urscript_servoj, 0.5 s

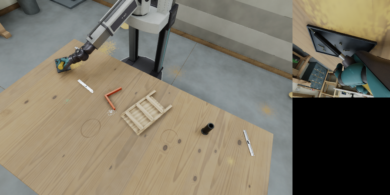R joints 16 64 126 -87 -31 -60, 696 -327 65, 49 -85 20, 34 -3 -94, 0, tips 34 65 102, 19 31 74, 5 28 74, -9 26 68, -20 27 68. Torso joints 660. Base. Camera 1124 621 943, -50 -21 -84, -49 87 7
servoj([0.2710, 1.1129, 0.126, -1.5239, -0.5376, -1.0537])
rq_move(255)
set_thumb([0.034, 0.065, 0.102])
set_index([0.019, 0.031, 0.074])
set_middle([0.005, 0.028, 0.074])
set_ring([-0.009, 0.026, 0.068])
set_little([-0.020, 0.027, 0.068])
set_torso([0.660])
set_base([0.000, 0.000, 0.0000])

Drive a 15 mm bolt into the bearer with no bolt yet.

servoj([0.2743, 1.1178, 0.124, -1.5131, -0.5313, -1.0630])
set_thumb([0.033, 0.067, 0.101])
set_index([0.020, 0.030, 0.069])
set_ring([-0.009, 0.026, 0.059])
set_little([-0.018, 0.027, 0.054])
